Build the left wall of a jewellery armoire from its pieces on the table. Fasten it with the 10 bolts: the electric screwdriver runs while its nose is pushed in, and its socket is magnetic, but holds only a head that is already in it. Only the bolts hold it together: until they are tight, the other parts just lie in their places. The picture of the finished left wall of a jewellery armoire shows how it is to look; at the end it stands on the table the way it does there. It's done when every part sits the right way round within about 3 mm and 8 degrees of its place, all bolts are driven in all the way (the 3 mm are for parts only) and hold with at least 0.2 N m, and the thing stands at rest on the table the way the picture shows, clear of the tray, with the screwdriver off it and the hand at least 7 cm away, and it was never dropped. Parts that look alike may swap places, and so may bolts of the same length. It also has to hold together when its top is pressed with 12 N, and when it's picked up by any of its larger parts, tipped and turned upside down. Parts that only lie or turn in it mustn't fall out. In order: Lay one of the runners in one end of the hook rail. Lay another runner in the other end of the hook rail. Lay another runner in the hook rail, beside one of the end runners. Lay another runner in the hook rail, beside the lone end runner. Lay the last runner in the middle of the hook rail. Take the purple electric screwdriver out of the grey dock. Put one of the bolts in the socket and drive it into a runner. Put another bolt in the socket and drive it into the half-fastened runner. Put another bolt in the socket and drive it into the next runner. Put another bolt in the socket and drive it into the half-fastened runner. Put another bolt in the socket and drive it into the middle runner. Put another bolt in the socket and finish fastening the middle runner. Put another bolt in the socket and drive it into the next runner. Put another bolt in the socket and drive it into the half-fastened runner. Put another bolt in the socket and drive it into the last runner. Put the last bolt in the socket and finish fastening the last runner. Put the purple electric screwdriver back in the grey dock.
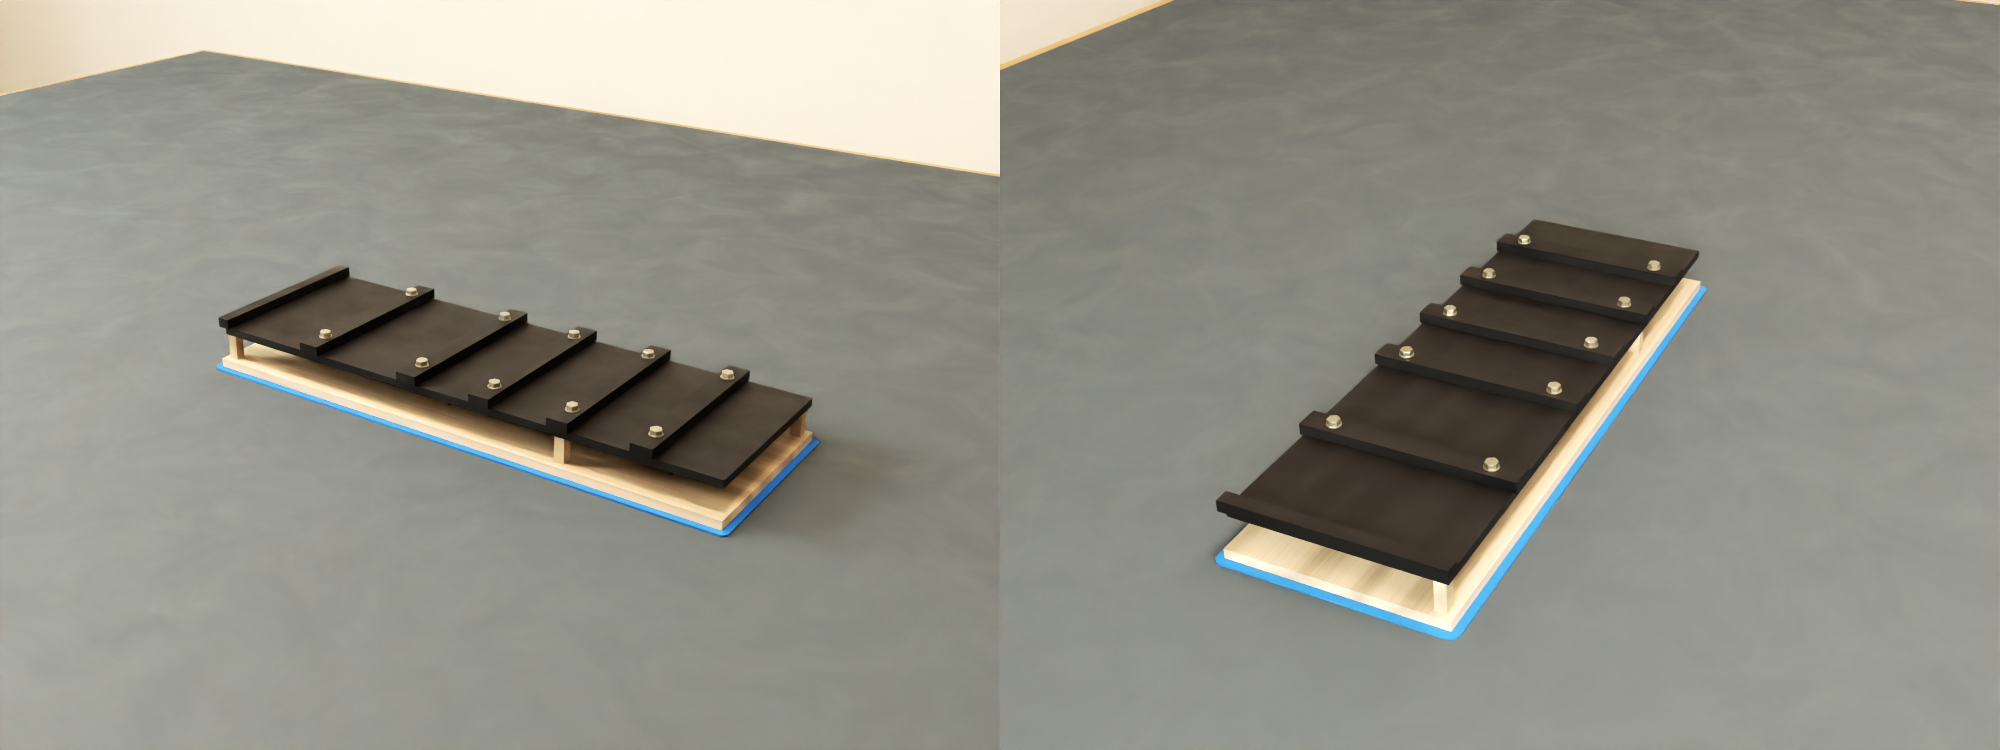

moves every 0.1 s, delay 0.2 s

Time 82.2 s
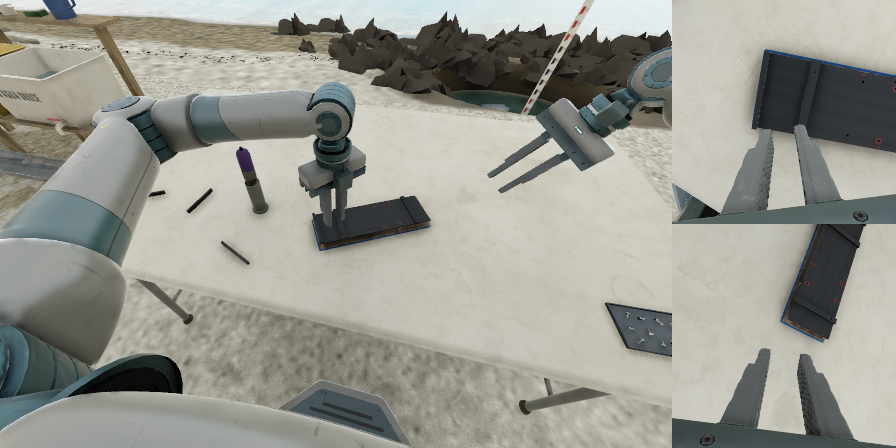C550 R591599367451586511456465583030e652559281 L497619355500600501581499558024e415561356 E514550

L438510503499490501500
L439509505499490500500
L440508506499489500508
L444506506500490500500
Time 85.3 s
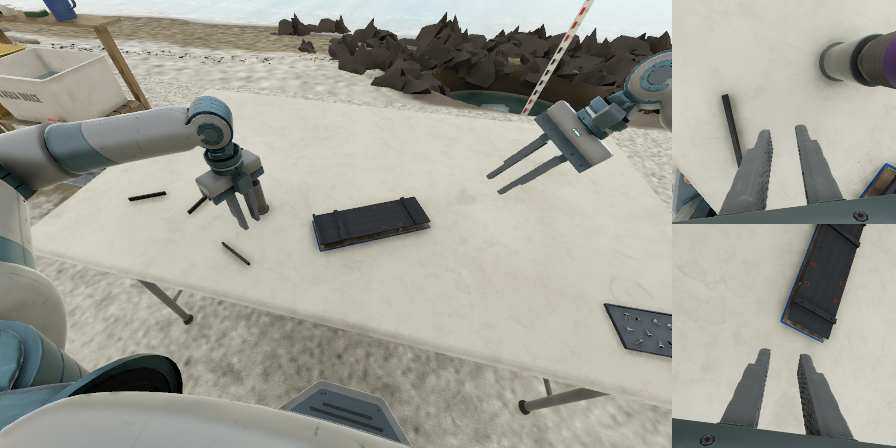C550 R591600367451587511456465583030e652559281 L446626360500600500561500580026e368562328 E514550

L491508463e486499485
L491514458
L493520460
L496525471
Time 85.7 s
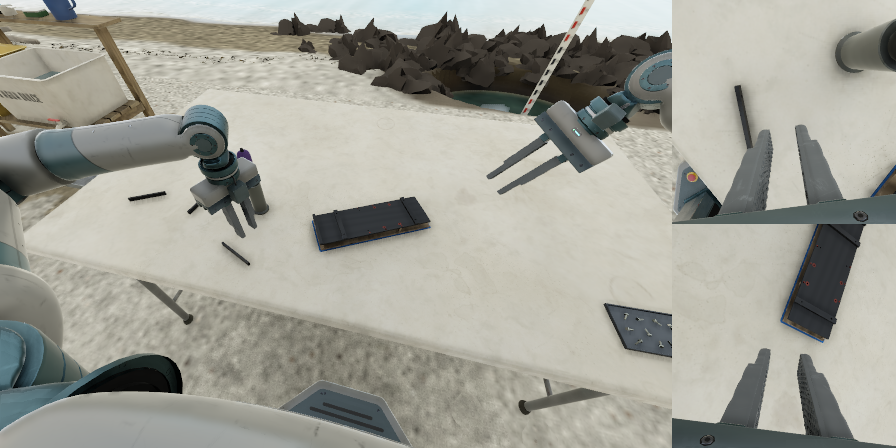C550 R591600367451587510456465583030e652559281 L445628353500600500560500580026e365562325 E514550

L497527483499500500500
L499523493
L500517497
L501509499
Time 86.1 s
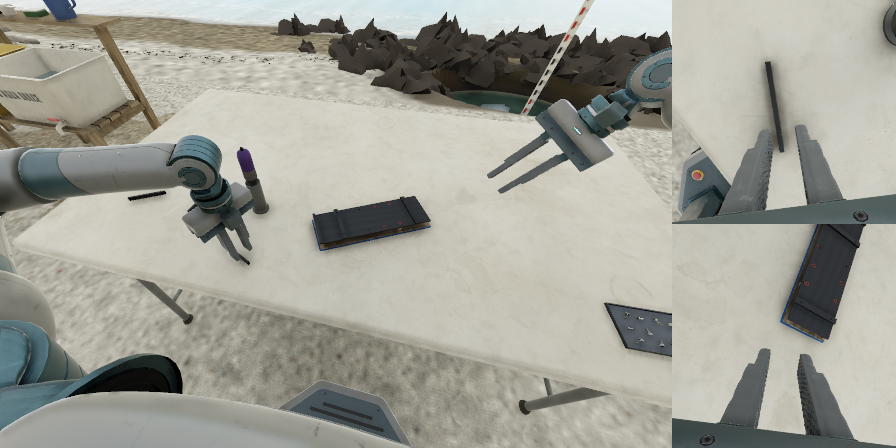C550 R591599367451587511456465583030e652559281 L443636342500600500560500580026e361564320 E514550

hold
L500500499
hold
hold
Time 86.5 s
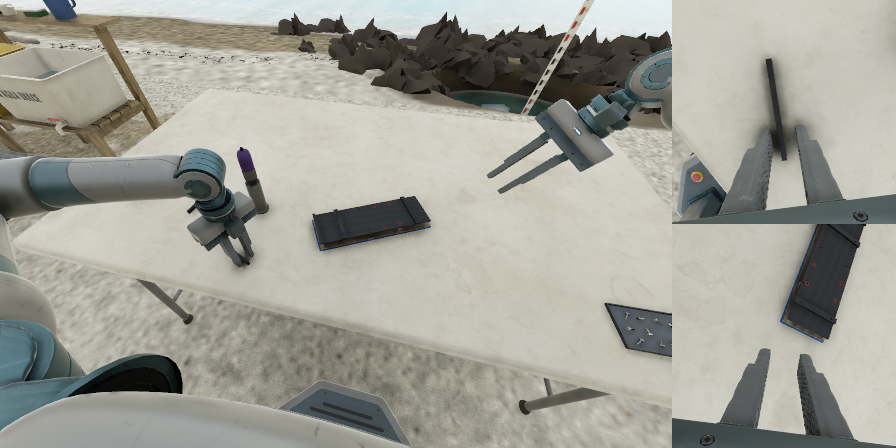C550 R591599367451587511456465583030e652559281 L443640342500600500560501580026e361566320 E514550

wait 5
L500499499500500500474
hold
hold
hold
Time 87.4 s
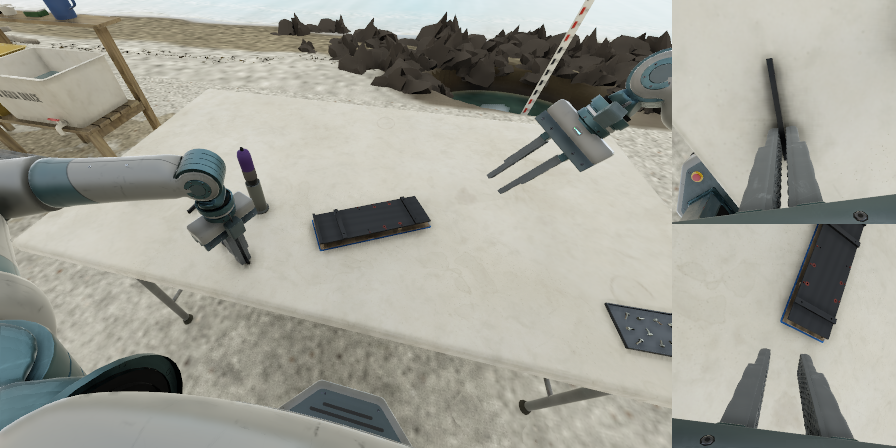C550 R591599367451587511456465583030e652559281 L443640342500600500560501580007e361566320 E514550

hold
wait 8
L500495499
L500489500
L503477500500501500500
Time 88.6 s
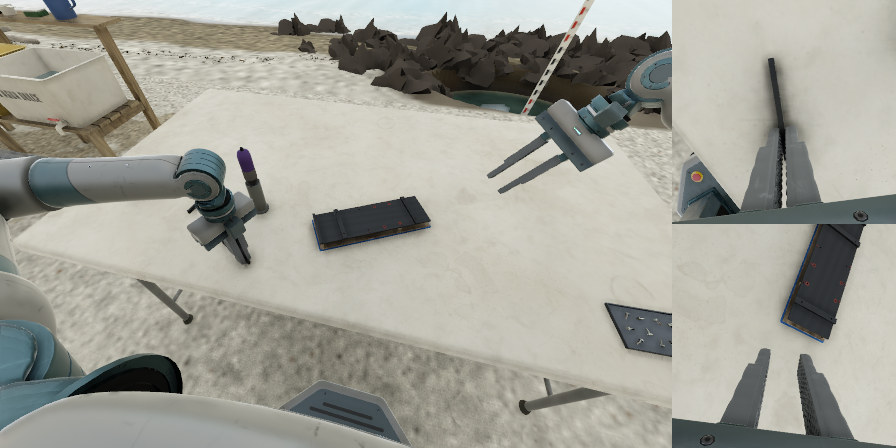C550 R591599367451587511456465583030e652559281 L443640342500600500560501580005e361566320 E514550

L506465501500502499500
L517459505499506496500
L528458510498511492500
L542467516498517489500
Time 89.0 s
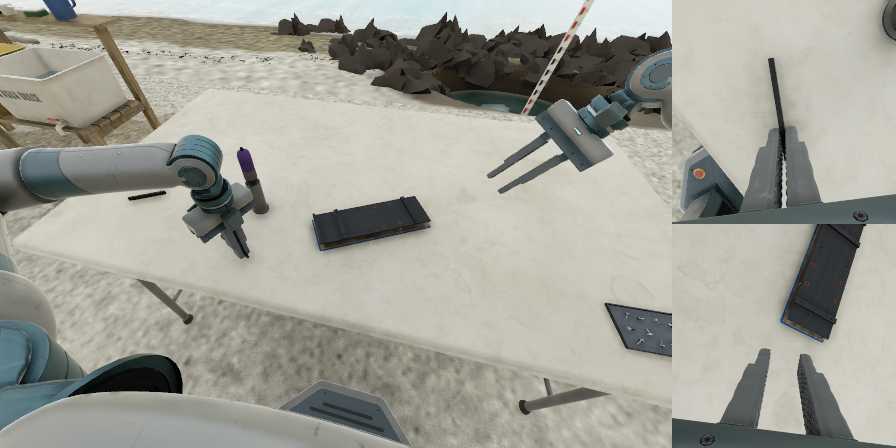C550 R591599367451587511456465583030e653559281 L444634342500600500561500579005e362564321 E514550

L552477520499520486500e523497525
R496499500501499500500 L558486521500522484500
R490498501503496501500 L560489520501522483500
R478496503506491502500 L560491520502522483500
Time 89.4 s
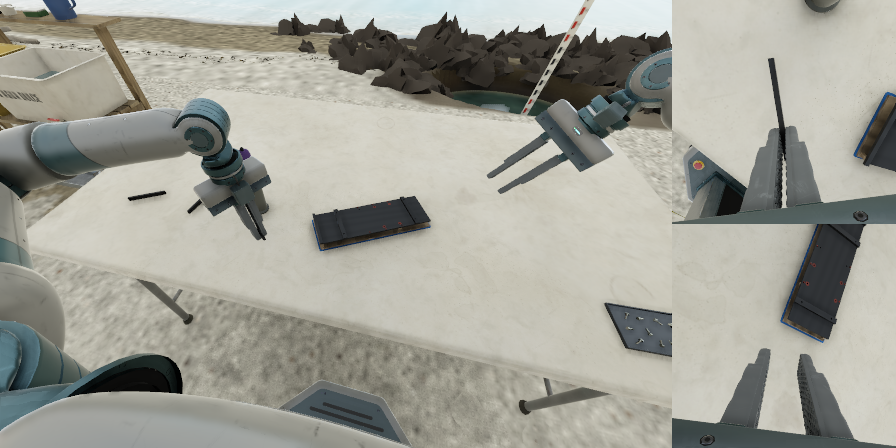C550 R591599367451587511456465583030e652559281 L459621348513599496575493566005e367561327 E514550

R466494507510486503500 L559492522503522482500
R453493511514481504500e487507519 L559492522505522482500
R445493514517478505500 L559490521506522482500
R439492515518477506500 L558489520507521481500e529513518
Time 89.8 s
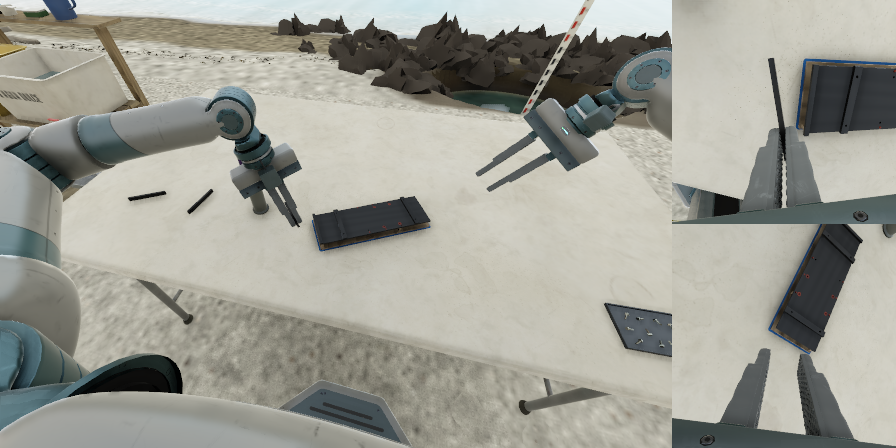C550 R583598369448584512448457574030e651561283 L480619356531595491587476543005e377564336 E514550

R438491515520477506500 L557489520507520481500
R439494514520478505500 L556490520508519481500
R441498514519481505500 L557490520509518481500
R445506513515484504500 L554490519509517482500
